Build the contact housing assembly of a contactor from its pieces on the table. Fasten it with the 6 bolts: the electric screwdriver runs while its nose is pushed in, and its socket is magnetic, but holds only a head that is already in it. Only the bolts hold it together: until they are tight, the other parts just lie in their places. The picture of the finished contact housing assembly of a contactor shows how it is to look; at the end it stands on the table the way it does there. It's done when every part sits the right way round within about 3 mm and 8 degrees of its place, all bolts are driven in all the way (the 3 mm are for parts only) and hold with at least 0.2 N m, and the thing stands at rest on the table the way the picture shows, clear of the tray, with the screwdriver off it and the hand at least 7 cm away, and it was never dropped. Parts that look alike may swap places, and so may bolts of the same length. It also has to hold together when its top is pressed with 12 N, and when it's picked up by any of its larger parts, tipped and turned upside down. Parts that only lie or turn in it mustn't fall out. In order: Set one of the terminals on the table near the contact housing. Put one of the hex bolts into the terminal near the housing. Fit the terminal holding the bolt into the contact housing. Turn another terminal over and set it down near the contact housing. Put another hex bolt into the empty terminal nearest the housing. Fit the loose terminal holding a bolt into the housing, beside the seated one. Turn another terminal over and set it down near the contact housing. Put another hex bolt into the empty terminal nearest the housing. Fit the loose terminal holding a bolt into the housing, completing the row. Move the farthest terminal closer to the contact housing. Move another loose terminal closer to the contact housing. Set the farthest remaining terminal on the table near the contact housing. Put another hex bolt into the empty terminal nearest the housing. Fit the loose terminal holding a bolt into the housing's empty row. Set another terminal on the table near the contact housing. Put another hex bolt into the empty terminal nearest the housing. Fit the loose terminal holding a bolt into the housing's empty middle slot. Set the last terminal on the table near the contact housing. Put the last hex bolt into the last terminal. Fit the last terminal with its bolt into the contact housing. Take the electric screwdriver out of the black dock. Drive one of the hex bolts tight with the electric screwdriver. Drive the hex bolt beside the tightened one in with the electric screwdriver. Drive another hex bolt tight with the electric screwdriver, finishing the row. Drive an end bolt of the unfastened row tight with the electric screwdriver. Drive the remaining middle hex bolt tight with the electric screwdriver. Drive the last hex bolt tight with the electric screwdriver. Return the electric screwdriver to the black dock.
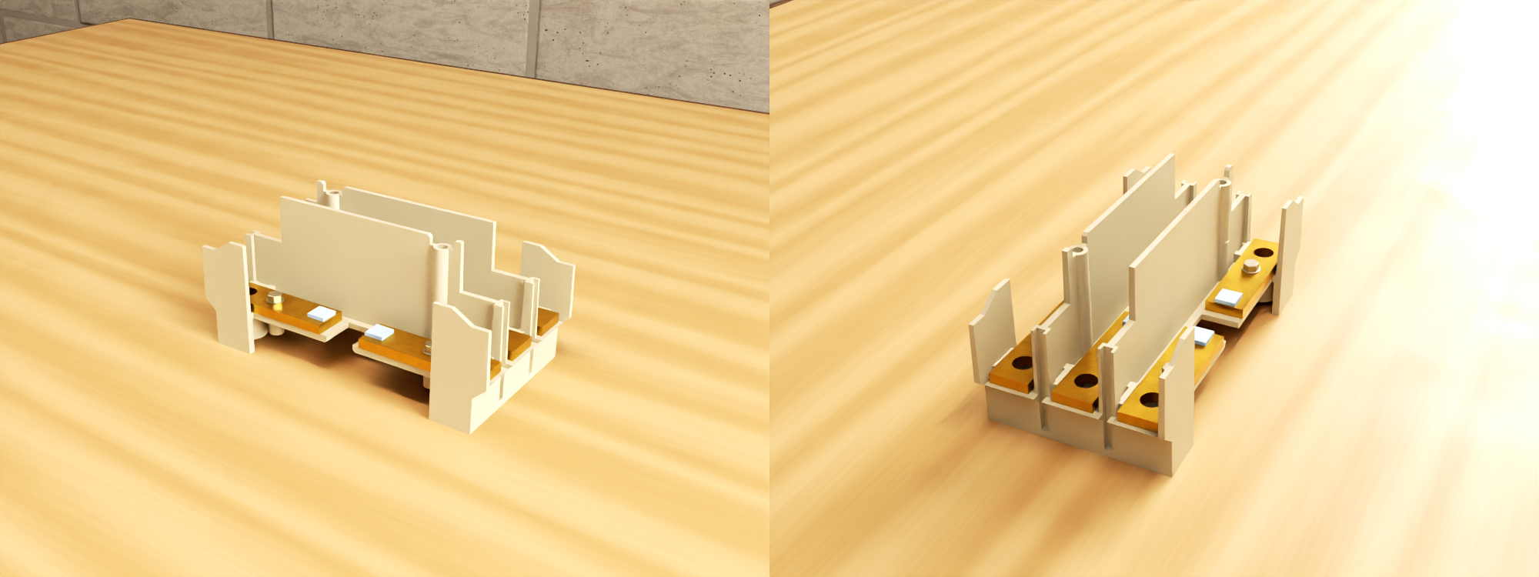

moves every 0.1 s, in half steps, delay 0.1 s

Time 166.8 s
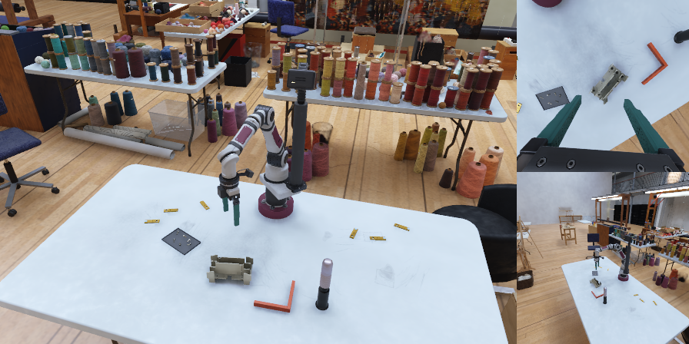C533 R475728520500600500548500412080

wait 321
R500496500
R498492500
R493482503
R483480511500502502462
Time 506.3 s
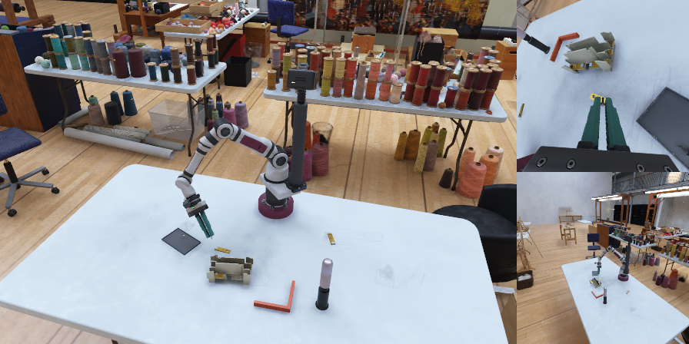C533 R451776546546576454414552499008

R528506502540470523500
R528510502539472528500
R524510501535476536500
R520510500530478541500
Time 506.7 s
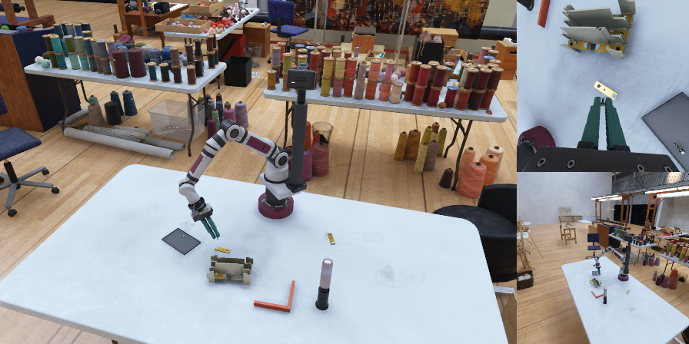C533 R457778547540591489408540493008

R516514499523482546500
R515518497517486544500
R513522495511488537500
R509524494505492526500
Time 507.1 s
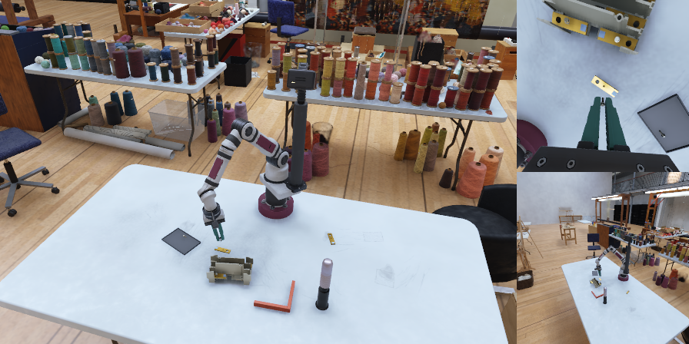C533 R460781547510599510402512485008

R505522497501496515500
R502514498
R500506500
hold
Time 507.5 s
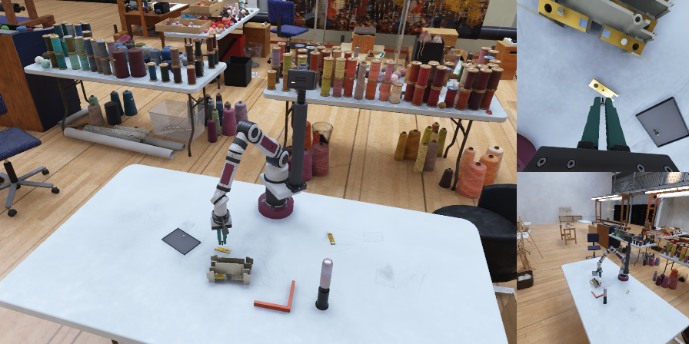C533 R461785546497599512402499481008

hold
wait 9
R500502498
R501506494
R504510489500500498500
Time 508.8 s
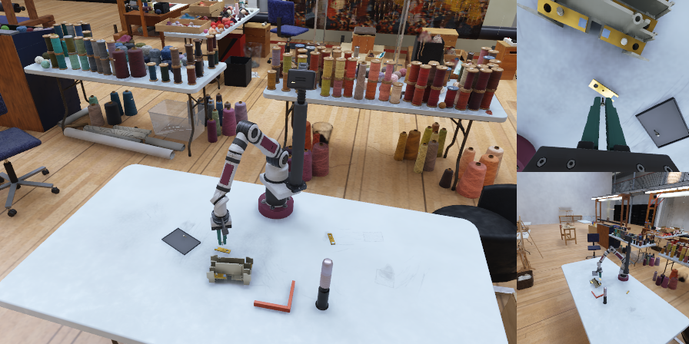C533 R461785546497599512402500481008

R505514487
R502516488498500498500
R501516494
R500510500502500500500
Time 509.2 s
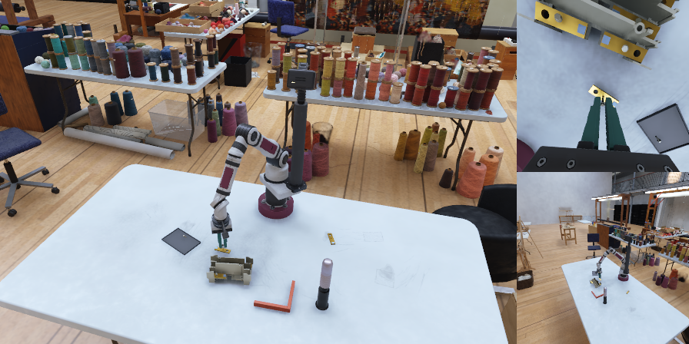C533 R461788544499599512402501481008

R499506504508500502500
R499504506512498502500
R499504504514500503500
R500502502516500503500
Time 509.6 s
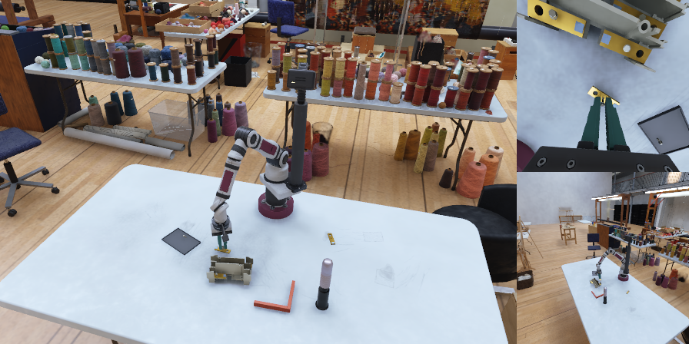C533 R461790544498599517402501481008

R500502500518500504500
R500500498518500504500
R500500498516500503500
R498500498513500505500
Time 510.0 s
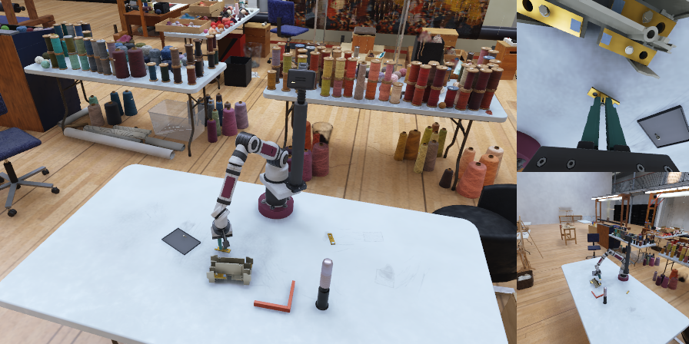C533 R461790544496596528402501481008

R500502500510500502500
hold
R500500500
hold
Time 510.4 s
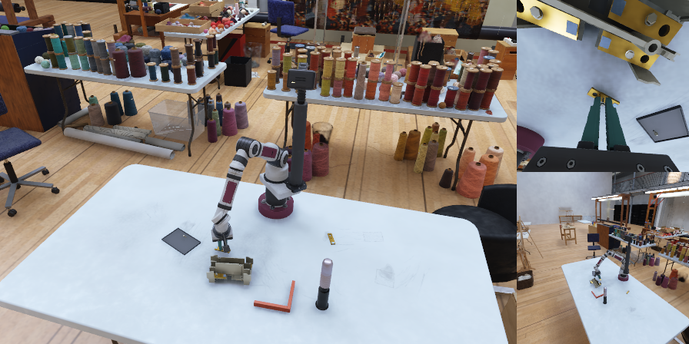C533 R461790544494593535402501481008

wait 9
R500500500500500500514
R500500500500500500507
hold
hold
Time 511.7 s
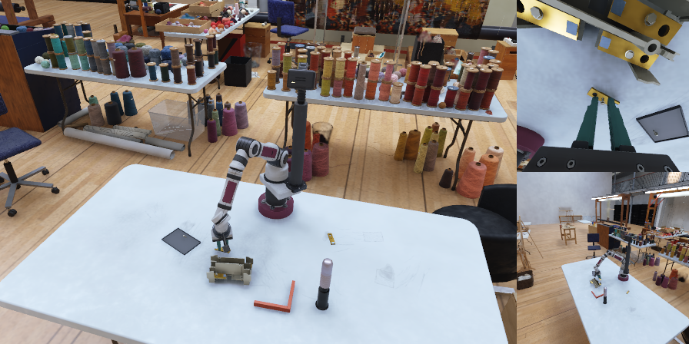C533 R461790544494594535402501481016

R500498500
R500496500
R500488500500502500500
R500476500496504499500
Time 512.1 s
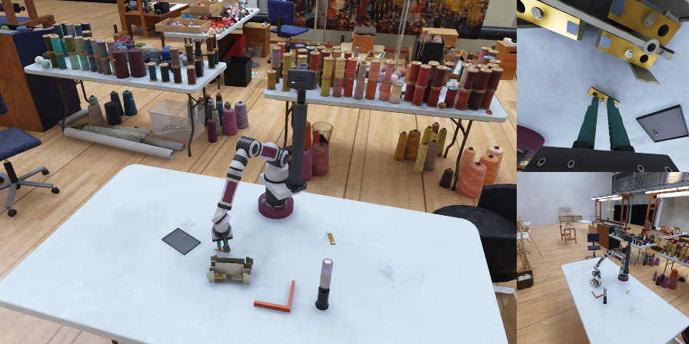C533 R461790544494594535402501481015

R500472502488516500540
R500476502475530501540
R500486502467546501540
R498494502460556504540
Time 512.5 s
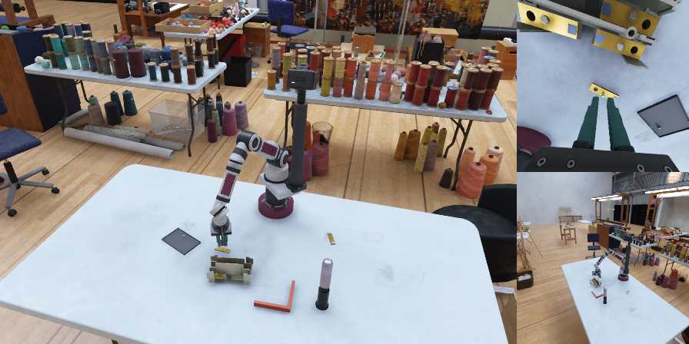C533 R461785545498597524400499496022

R497504504464554505540
R495512503474542505536
R495516503485526503500
R498512502
